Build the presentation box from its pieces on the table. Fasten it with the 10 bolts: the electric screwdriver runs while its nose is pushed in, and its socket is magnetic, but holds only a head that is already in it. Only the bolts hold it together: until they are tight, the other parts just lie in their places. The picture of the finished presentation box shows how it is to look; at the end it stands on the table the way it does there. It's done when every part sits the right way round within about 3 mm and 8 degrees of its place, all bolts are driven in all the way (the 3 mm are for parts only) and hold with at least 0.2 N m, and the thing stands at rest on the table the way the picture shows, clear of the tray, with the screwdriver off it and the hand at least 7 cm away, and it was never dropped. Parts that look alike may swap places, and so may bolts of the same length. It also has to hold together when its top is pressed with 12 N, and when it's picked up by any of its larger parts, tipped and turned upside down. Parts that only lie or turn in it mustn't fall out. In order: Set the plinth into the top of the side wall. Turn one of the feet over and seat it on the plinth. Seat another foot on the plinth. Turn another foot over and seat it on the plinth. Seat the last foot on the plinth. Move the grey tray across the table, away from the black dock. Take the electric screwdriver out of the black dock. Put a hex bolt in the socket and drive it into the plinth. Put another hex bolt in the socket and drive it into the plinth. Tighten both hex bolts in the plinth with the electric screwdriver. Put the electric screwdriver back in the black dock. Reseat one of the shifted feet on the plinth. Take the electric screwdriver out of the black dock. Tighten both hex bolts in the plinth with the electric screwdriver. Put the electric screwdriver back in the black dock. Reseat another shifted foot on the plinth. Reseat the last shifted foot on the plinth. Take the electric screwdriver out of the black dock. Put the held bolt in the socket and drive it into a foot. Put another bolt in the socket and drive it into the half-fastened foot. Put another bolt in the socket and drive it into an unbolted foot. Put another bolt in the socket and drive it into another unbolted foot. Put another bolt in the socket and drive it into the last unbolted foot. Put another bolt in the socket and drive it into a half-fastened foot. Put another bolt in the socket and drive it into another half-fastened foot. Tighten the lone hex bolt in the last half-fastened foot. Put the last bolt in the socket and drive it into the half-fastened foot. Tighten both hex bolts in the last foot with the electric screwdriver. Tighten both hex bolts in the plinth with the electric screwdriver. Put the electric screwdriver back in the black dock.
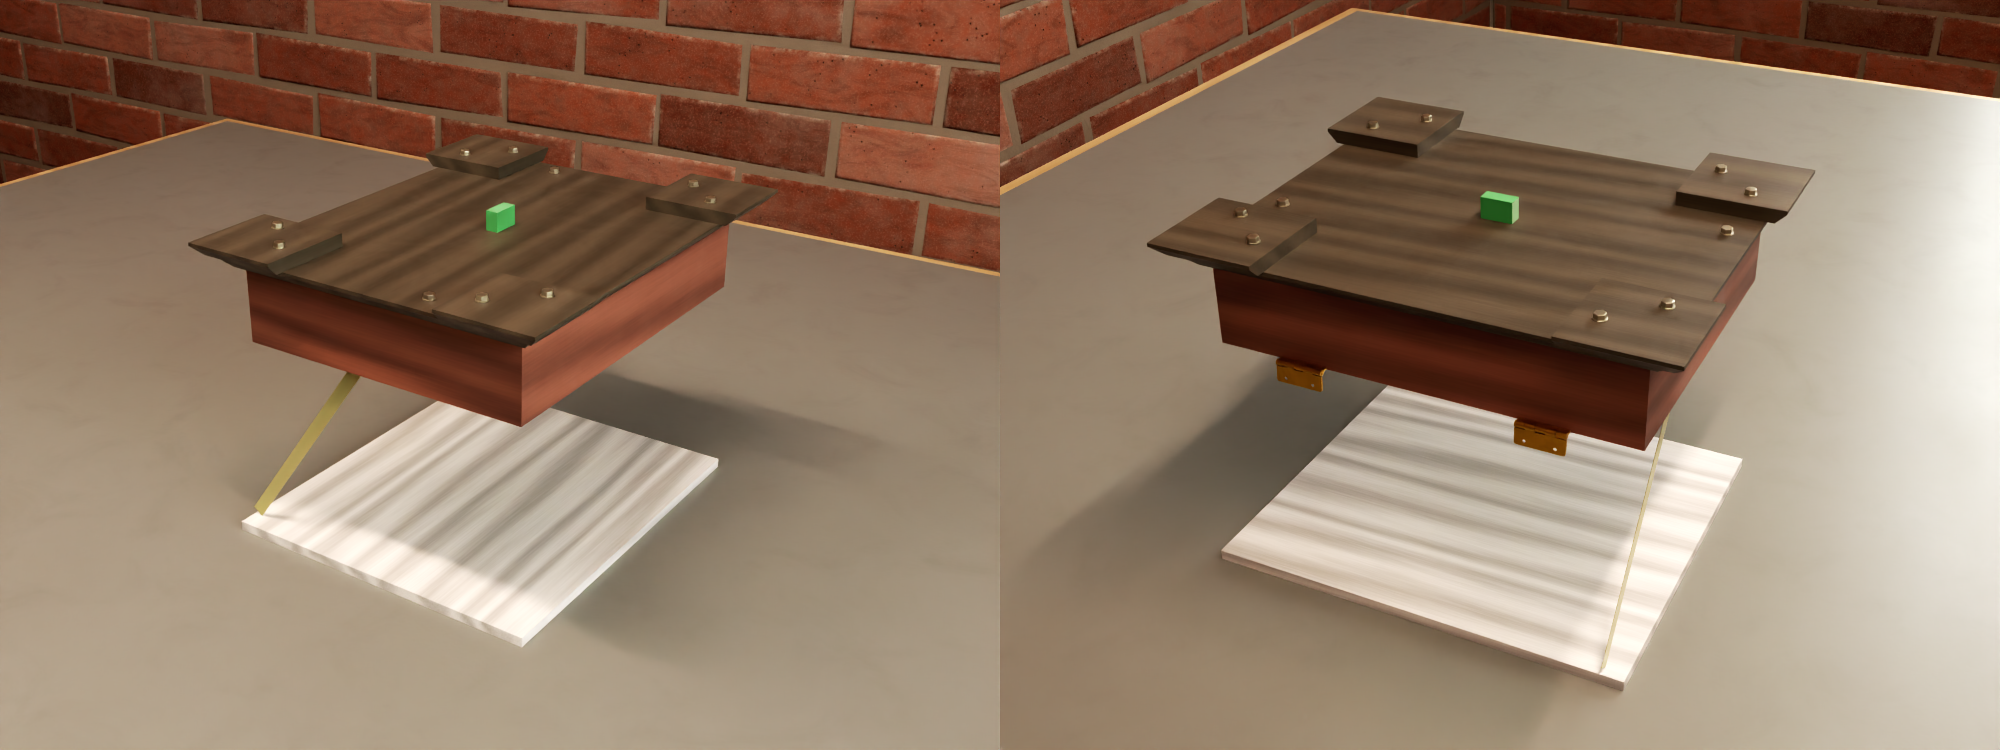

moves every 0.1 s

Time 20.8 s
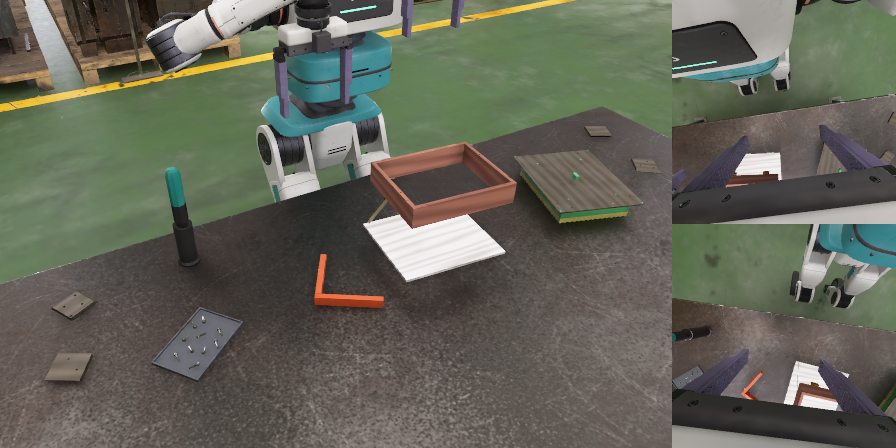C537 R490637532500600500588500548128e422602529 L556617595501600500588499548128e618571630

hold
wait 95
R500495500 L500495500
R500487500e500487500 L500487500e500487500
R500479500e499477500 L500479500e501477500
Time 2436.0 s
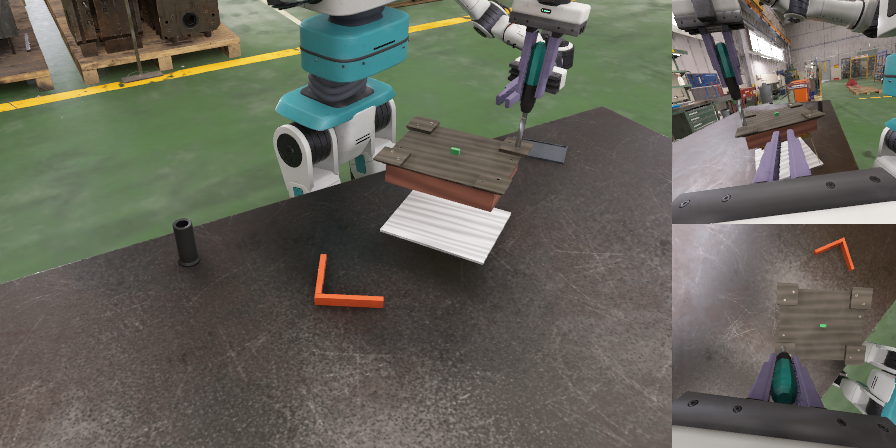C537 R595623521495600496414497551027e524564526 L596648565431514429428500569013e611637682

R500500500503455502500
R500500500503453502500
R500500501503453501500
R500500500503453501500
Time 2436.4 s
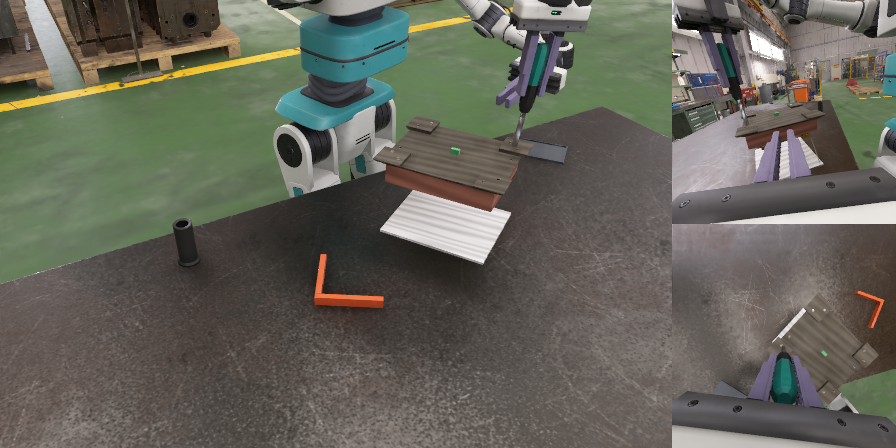C537 R595624521494600497402494482027e525565525 L596648565431514429428500569013e611637681

R500499499504453502500
R500498500504453502500
R500499501503452501500
R499499501503452501500
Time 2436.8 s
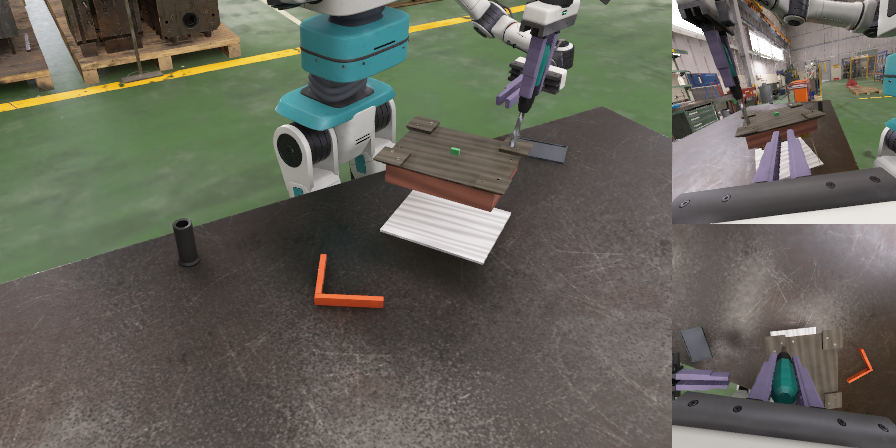C537 R595624520494600498439494421027e525566525 L596648565431514429428500569013e611637681

R499499500504453501500
R500499500504453501500
R500499500504452501500
R500499500504452501500
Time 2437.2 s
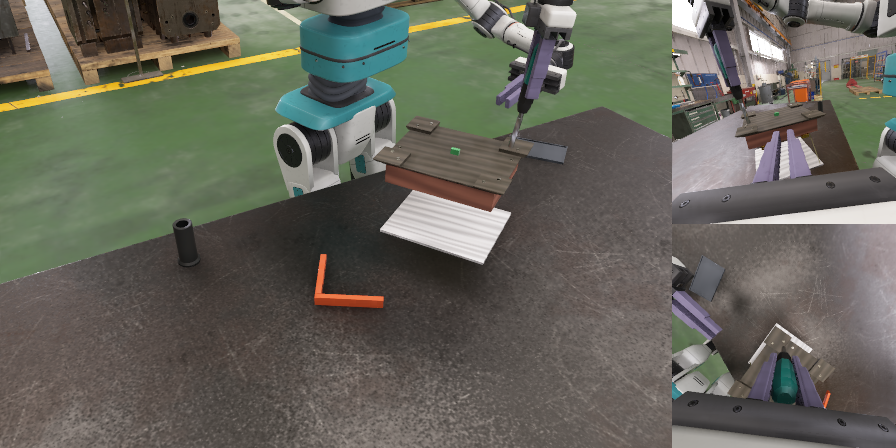C537 R595623520493600499507500400027e526568525 L596648565431514429428500569013e611637681

R500499500503453500500
R500499500503453500500
R500499500504452501500
R501499501504452501500
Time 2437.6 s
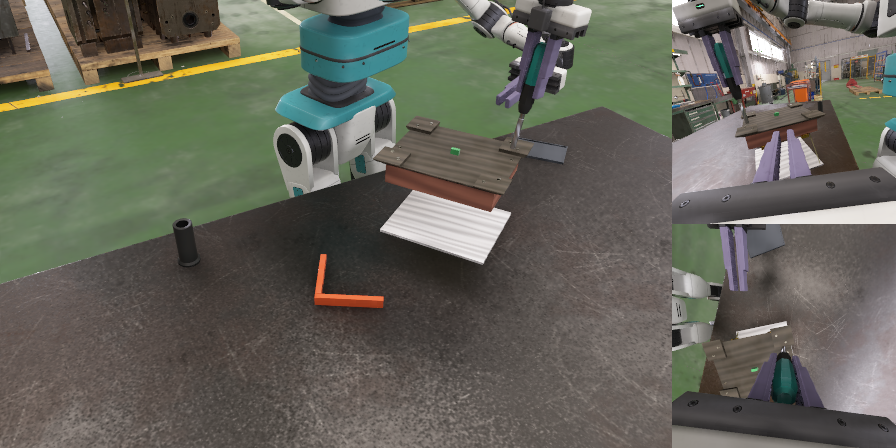C537 R595623520493600500572505430027e526568525 L596648565431514429428500569013e611637681

R501499501504453500500
R500499500504453500500
R499499500504452500500
R499499500503452499500
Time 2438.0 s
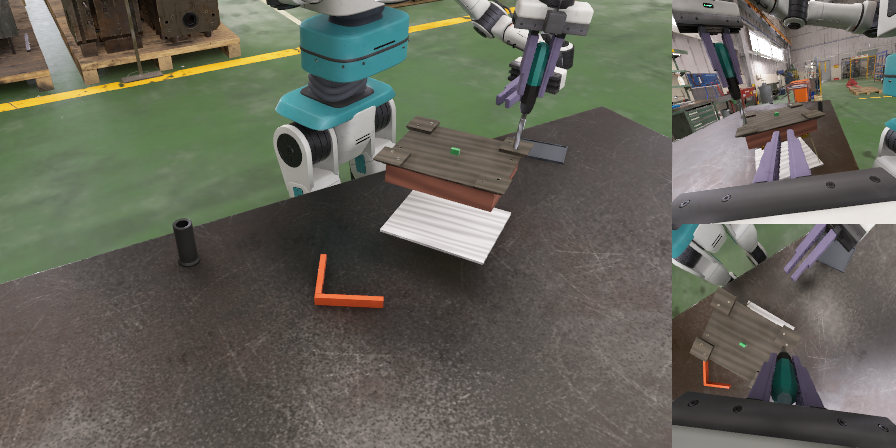C537 R596623520493600501600507496027e526569525 L596648565431514429428500569013e611637681

R500499500503453499500
R500499500504453500500
R500499501504453500500
R500499501504453499500
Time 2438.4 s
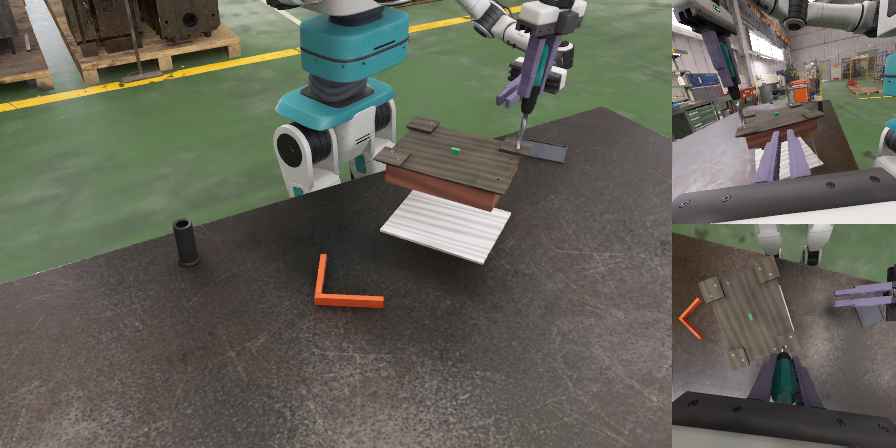C537 R596623521493600502577504564027e526570525 L596648565431514429428500569013e611637681

R499499500503456499500
R500500500502468499500
R500500500501480500500
R500500500501490500500
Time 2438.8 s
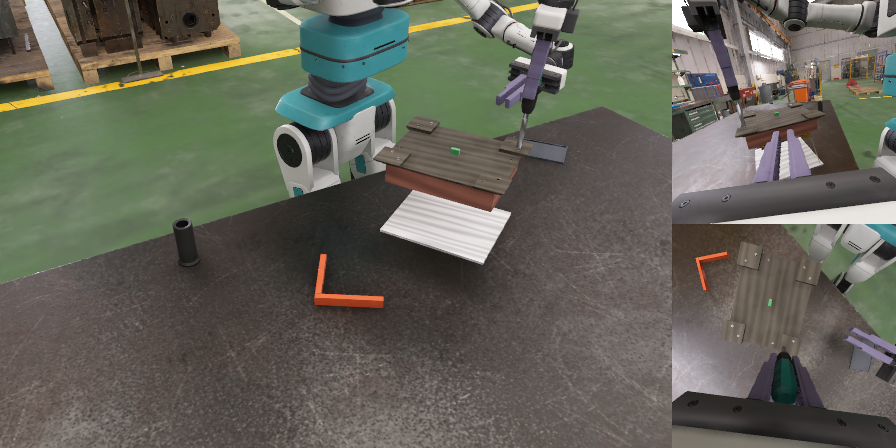C537 R596624521494600502537500593027e526570525 L596648565431514429428500569013e611637681

hold
hold
hold
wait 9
R500500500
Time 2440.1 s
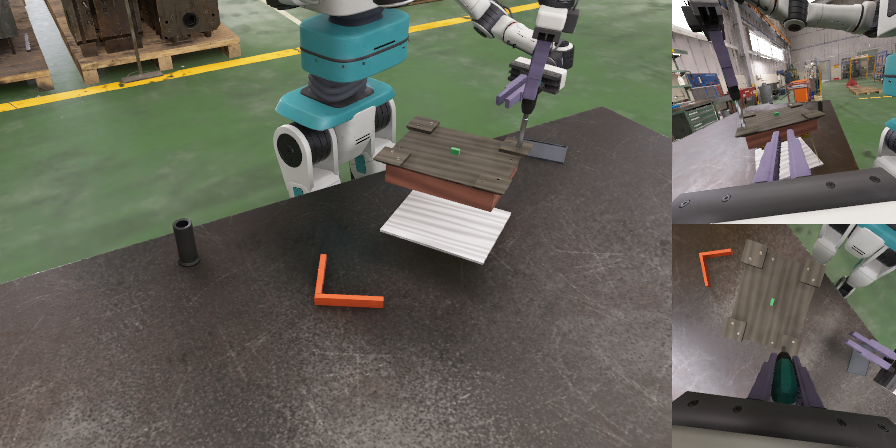C537 R596624521494600503534500594027e526571525 L596648565431514429428500569013e611637681

R500501499
R500502499500507500500
R500502500500520500500
R500501501500528500500
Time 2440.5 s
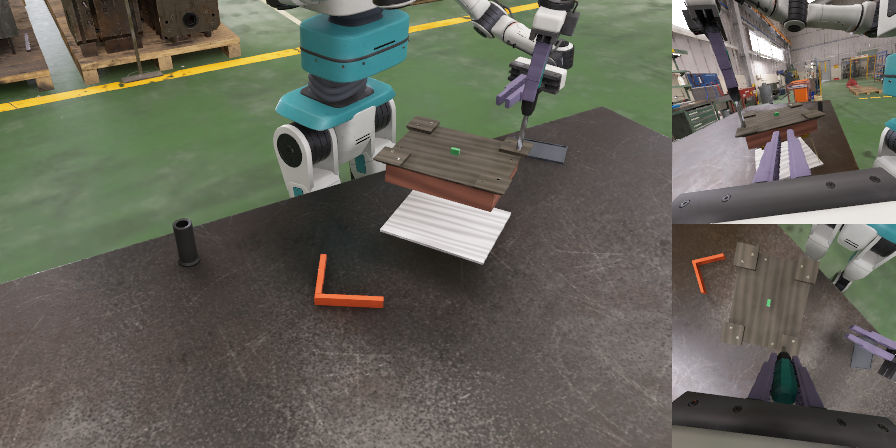C537 R596624520494600503547500588027e526571525 L596648565431514429428500569013e611637681

R500501501500531500500
R500501501500531500500
R499501501501531500500e494498495
R499502500501531500500
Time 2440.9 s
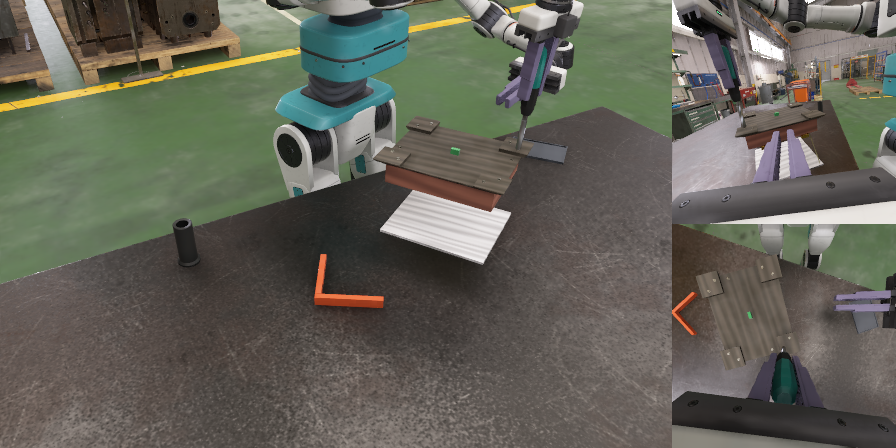C537 R596625521496600505582500557027e524571523 L596648565431514429428500569013e611637681

R499501499500531500500
R500501499500531500500
R500501499500531500500
R500501500500531500500
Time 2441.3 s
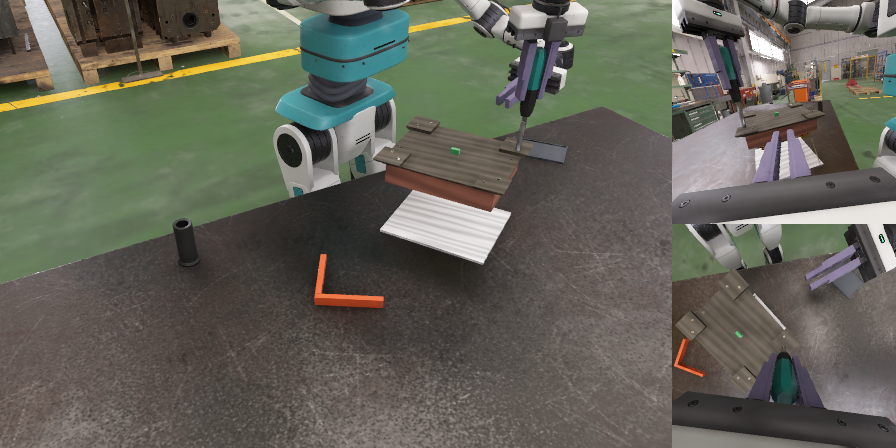C537 R596625520499600507599500512027e522571521 L596648565431514429428500569013e611637681

R501500501500531500500
R501500501500532500500
R500500501500532500500
R499500501500531500500
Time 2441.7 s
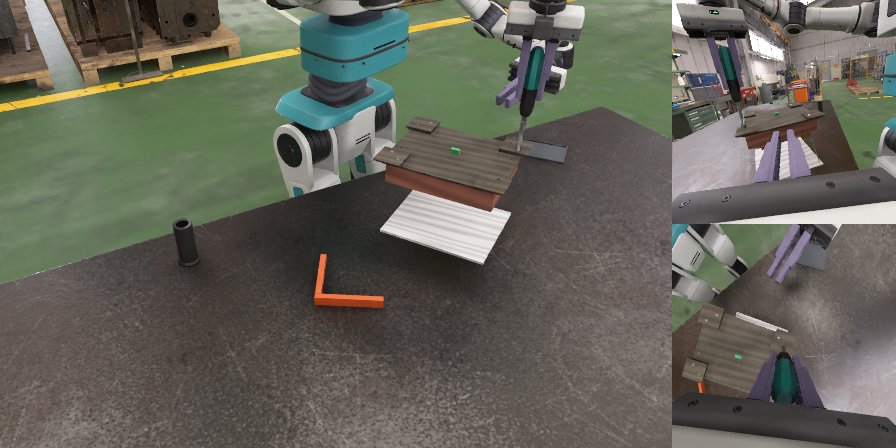C537 R596625520503600506593500464027e520570519 L596648565431514429428500569013e611637681

R499500500501531500500
R499500500501531500500
R499500500501531500500
R500500500500531500500
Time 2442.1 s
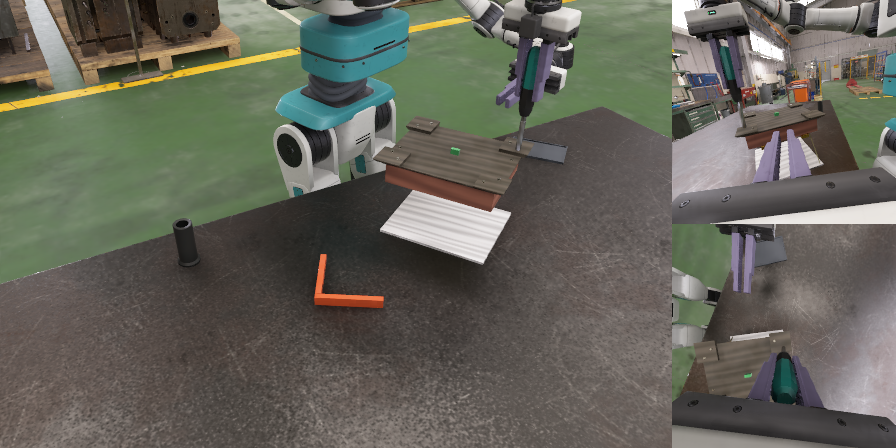C537 R595625520506600504567499425027e517570517 L596648565431514429428500569013e611637681

R500500500500531501500
R501500500500531501500e500494502
R501500500500532500500
R500500501500532500500
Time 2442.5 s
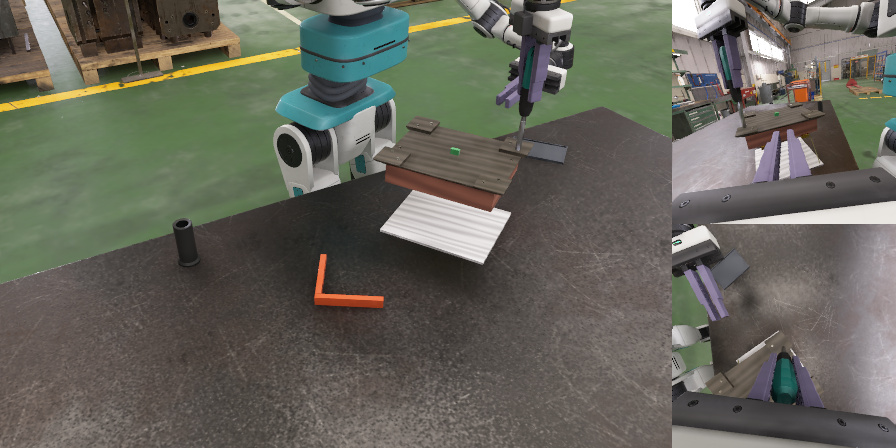C537 R595625520507600501524499403027e517568518 L596648565431514429428500569013e611637681

R500500501500531500500
R500500500501531500500
R500500500501531500500
R500500500500531500500
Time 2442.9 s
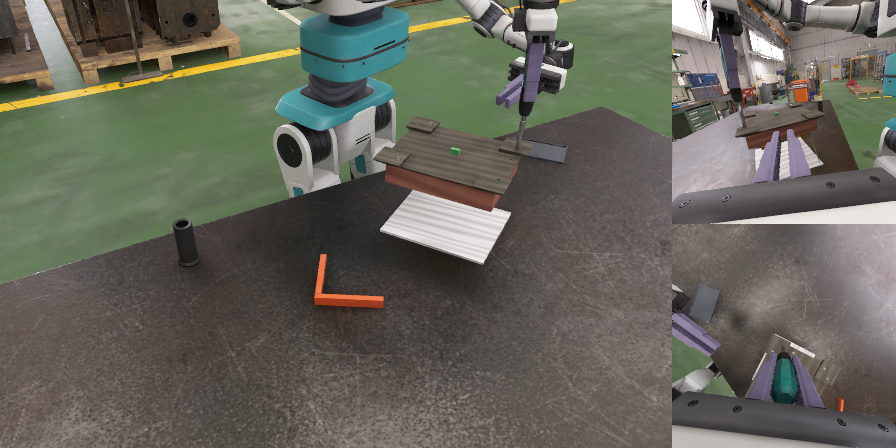C537 R595625520507600498477500403027e516567518 L596648565431514429428500569013e611637681

R500500500500531500500
R500500499501531500500
R500500499501532500500
R501500500500532500500
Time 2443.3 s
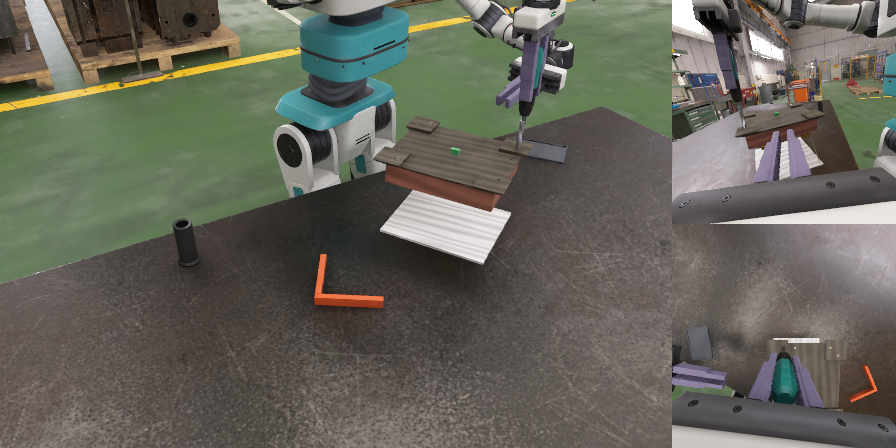C537 R595625520505600496434500425027e518565519 L596648565431514429428500569013e611637681

R501500501500531500500
R501500501500531500500
R500500501500531500500
R500500501500531499500
